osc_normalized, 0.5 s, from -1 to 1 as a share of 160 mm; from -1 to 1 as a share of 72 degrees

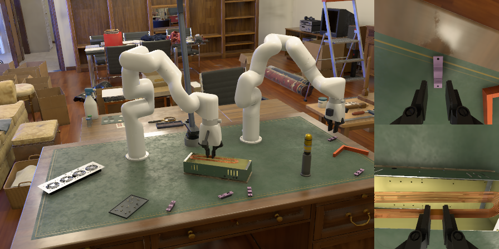R 365 -4 109, 1 -2 -100, -54 -84 1, 17. L 217 754 77, 0 0 -100, 95 32 0, 26. Camera 1867 -446 856, -91 20 -36, 24 97 -5

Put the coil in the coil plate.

[-0.033, 0.094, -0.222, 0.004, 0.003, -0.025, 1.00, 0.002, 0.004, -0.014, 0.001, -0.001, 0.004, 0.41]
